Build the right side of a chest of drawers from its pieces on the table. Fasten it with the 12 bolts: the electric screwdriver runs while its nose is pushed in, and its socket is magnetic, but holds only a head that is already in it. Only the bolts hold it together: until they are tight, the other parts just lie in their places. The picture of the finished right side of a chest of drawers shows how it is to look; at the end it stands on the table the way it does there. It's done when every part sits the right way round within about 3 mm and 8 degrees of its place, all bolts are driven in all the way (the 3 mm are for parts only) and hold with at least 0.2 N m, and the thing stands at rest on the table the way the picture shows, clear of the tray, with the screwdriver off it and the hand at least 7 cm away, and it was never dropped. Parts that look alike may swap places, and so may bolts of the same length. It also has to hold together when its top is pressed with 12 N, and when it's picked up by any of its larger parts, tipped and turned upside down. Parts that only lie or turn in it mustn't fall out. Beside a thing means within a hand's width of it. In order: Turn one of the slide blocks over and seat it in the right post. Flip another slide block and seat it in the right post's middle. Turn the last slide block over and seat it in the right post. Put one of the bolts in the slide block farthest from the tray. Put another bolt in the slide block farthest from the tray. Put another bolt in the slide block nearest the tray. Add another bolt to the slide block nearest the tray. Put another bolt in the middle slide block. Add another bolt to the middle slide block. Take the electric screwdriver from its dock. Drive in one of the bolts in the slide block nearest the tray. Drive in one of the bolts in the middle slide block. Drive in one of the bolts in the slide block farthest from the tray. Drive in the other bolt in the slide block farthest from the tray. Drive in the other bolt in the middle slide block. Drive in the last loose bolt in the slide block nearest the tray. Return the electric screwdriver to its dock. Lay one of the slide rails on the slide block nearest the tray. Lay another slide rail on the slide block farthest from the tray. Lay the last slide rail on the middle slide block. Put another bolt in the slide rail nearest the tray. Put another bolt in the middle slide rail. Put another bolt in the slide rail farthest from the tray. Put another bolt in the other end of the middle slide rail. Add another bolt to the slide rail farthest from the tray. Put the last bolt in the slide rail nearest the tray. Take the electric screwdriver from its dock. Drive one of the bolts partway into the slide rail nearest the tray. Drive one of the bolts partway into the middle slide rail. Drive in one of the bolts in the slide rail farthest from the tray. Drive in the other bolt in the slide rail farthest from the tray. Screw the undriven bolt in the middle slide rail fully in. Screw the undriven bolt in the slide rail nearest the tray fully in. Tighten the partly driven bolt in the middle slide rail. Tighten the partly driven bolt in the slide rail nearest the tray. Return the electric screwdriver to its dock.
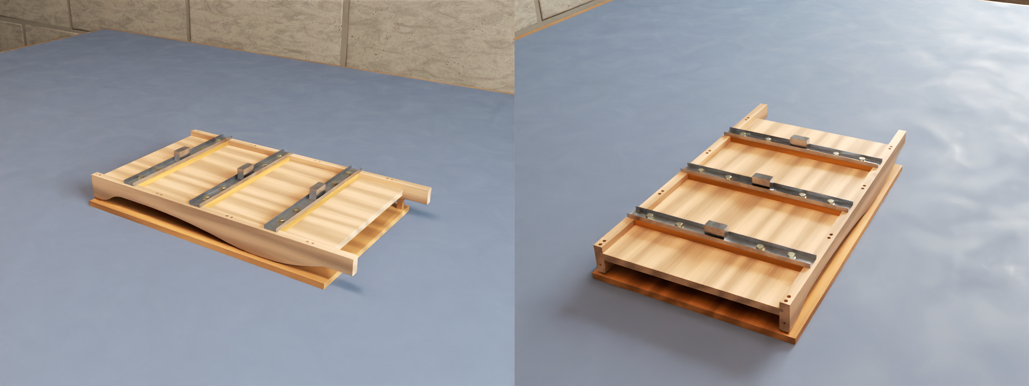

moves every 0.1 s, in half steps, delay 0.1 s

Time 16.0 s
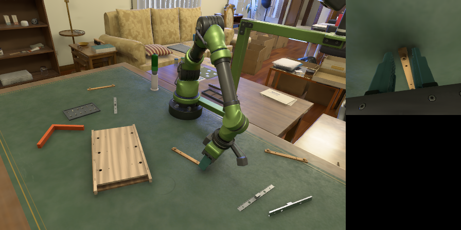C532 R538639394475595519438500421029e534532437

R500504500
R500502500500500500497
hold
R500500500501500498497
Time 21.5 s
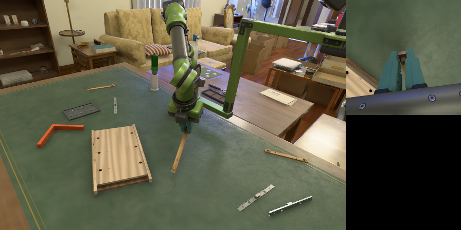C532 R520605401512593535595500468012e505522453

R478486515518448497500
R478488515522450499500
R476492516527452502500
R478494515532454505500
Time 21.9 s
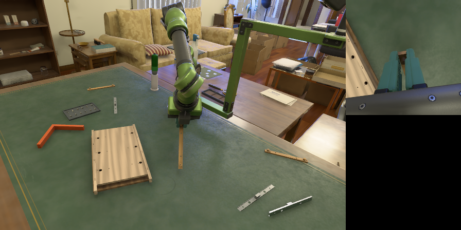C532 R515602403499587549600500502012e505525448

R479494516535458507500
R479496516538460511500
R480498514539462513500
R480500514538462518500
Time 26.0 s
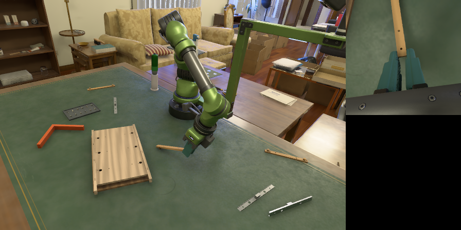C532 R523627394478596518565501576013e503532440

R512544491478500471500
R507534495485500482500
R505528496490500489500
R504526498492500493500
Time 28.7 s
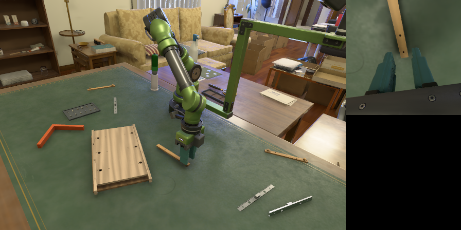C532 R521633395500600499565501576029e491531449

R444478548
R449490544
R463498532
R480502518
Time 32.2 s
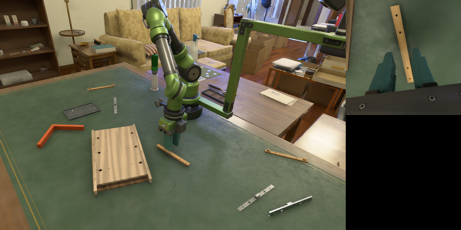C532 R509631406500600500565500576029e487525464

R505536496
R504530498
R503520499
R500512500
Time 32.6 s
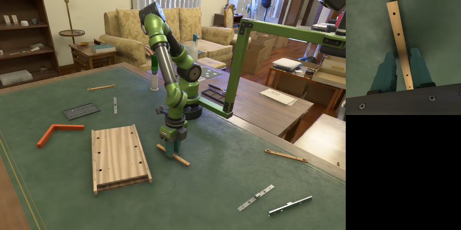C532 R510638406500600500564500577026e486528459

R500506500
hold
hold
R498500499500500500475
hold
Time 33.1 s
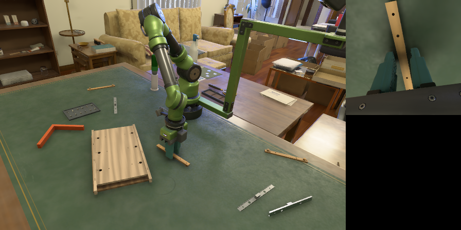C532 R510639406500600500564500577026e486529457

R500500500
hold
hold
hold
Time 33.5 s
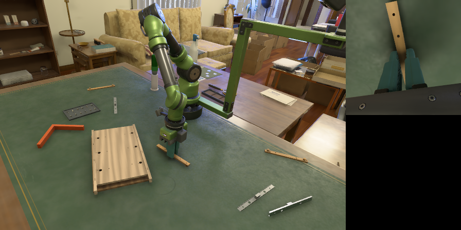C532 R510639406500600500564500577012e486529457

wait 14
R500498500
R500492500
R493478496500496500500
R483462490500490500500
R467450481501478498500e487496527
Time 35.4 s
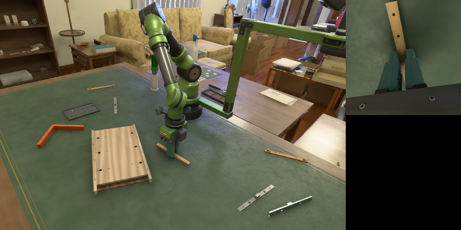C532 R509637405500600500563501577012e486528459

R450444471500464500500
R435446464500454500500
R427454459502450501500
R421466456502448501500
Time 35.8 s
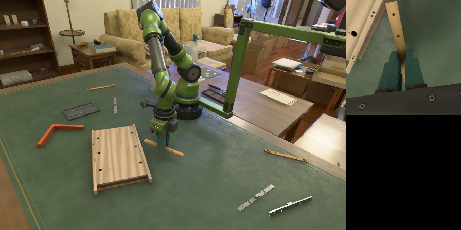C532 R499625399500600500542500591012e483528464

R419476452500448500500
R415484450499448502500
R415492450499448502500e469544475
R416500453499450502500
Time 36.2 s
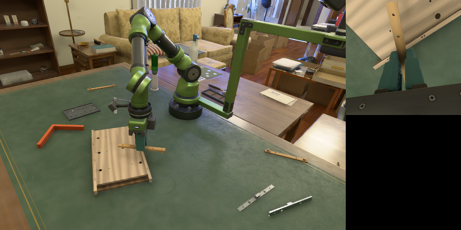C532 R481619389500600500505499600012e477534461

R421510456498454499500
R438514464500464500500
R459512476499476502500
R479508488499488502500
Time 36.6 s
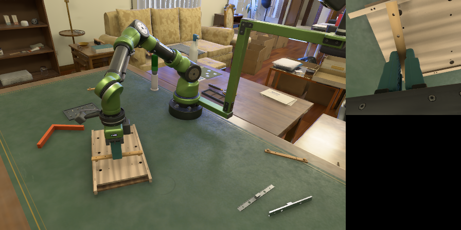C532 R464620380501600501472500596012e471544454

hold
R500500500
hold
R500500500
hold
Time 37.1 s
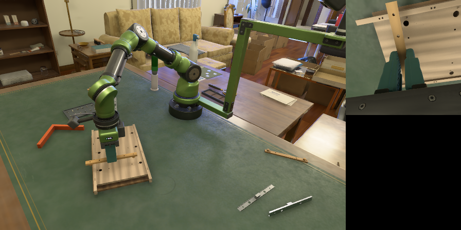C532 R462621378500600500467500594012e471546453

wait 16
R502502501498500499500
R504506505494500499500
R508512510488500497500
R511520516482500494500
R514526520479500492500
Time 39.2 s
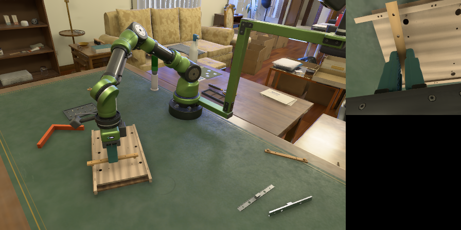C532 R463623379501600495467505594012e469545456

R515528518479500492500
R512524514485500494500
R508520507493500496500
R503516502
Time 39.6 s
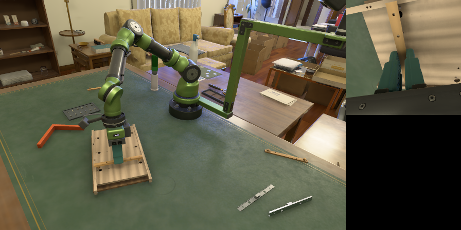C532 R466628383506598481468520593012e464545466

R500510500
R500506500
R499506502
R499508502e494508503
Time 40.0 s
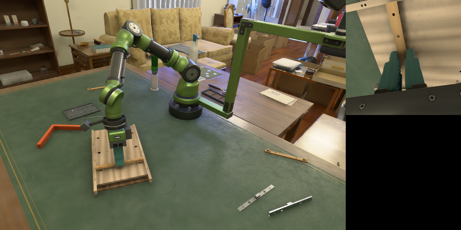C532 R466631383507598481468521592012e464546466

hold
R500502500
R500504500
R502504501
hold
R502504504500500500500
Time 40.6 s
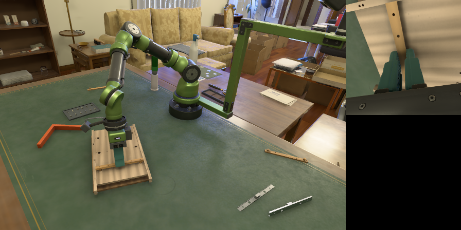C532 R466632383507598480468521592012e463547467

hold
R502504504
hold
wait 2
R499504502503500499500
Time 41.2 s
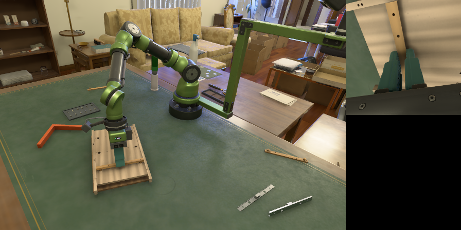C532 R466632384507598480468521592012e463547467

R499504502508500502500
R498502499513500505500
R500502500518500506500
R501500498519500507500
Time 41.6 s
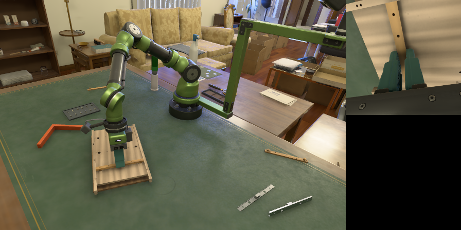C532 R466633383505599486467514593012e464547464

R501502498521500508500
R501502498517500507500
R501500498
hold
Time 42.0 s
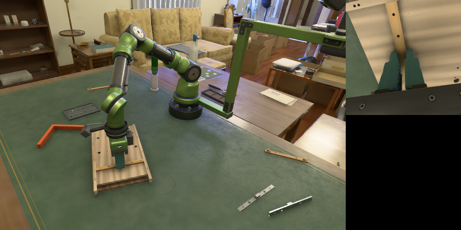C532 R466633383500600500467500594012e468547456

hold
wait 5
R500502500
R500504500
R500506500
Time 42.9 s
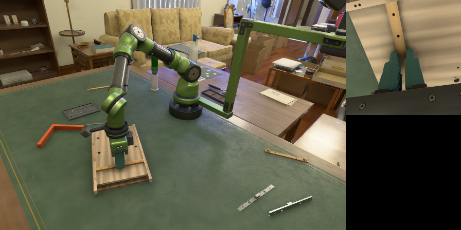C532 R466633383500600499467500594012e468547456

R500506500
R500508500
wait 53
R500506500500500500514
R500506500500500500512
hold
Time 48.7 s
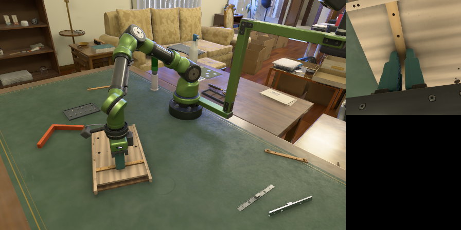C532 R466634383500600500467500594012e468547455

hold
R499502502
R500496500
R502490501
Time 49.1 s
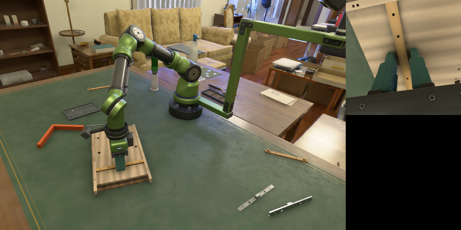C532 R466634383500600500467500594024e468547455

R511478502
R522468506500502500500
R547466511500504500500
R570470518500508500500e520468514
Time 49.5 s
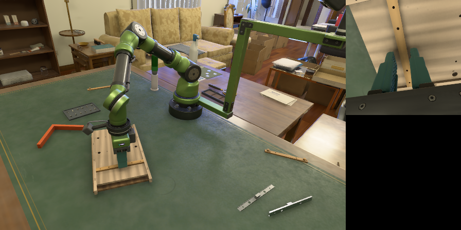C532 R469630384500600500468500595024e470544456

R587476521500512500500
R594480522501514498500
R597484524501514498500
R597486524500512500516
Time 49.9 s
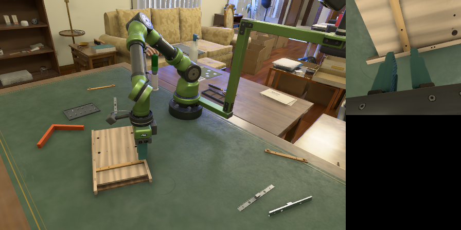C532 R484625388500600499474500597024e475536459

R595488523500512500500
R596490522501514498500e529482494
R596492522501514498500
R598492523500514500500
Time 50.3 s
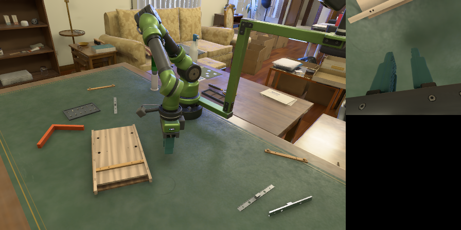C532 R508621393500600500485500599034e483530459

R598492523500514500500
R598494523501514498500
R598496523501514498500e535494476
R597496524500514500500
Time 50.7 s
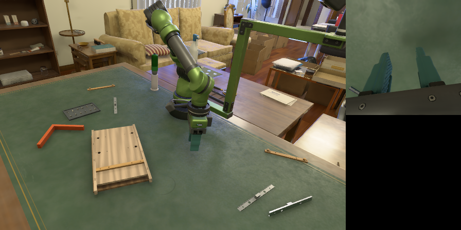C532 R530620399500600500496500600040e491526456

R597496524500514500500
R596496522501512498500
R596498522501512498500
R595498523500514500500
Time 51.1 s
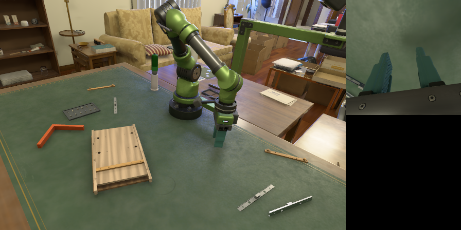C532 R551619404499600500506500600040e501525450

R597498524500514500500
R598496523499514497500e550510469
R597498524499514497500
R597500524500514500500
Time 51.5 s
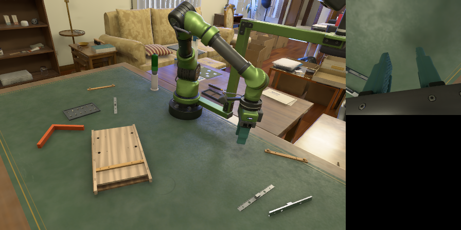C532 R570619408499600500515500599040e513526444

R597500524500514500500
R596500522501514498500
R592502521501512498500
R587504521498510499500
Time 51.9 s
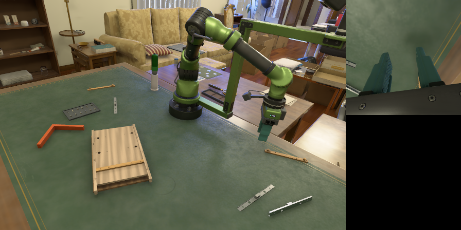C532 R594618414499600500527500596040e528529439

R568502514498506499500
R542500508
R519500504e510510492
hold
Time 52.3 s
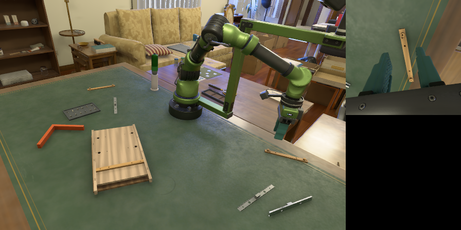C532 R608619418499600500532500595040e539533436

hold
hold
hold
hold
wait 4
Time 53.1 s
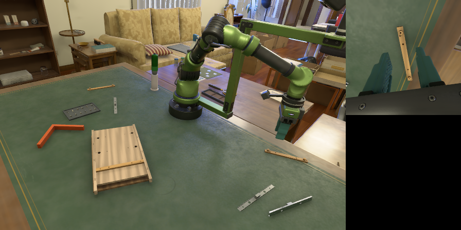C532 R609619418500600500532500595040e539534436

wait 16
R500502500
R497508501499502495500
R495518501495502488497
R491532499492500479500
R488546500490500473500
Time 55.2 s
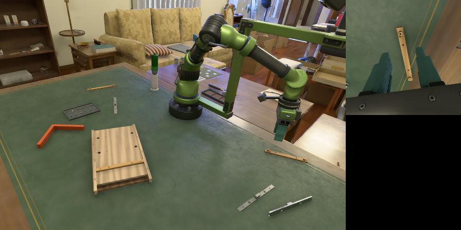C532 R608622418506600497533500594040e537533436

R486554501489500471500
R486556504491500472497
R488550505495500481500
R491540504497500489497
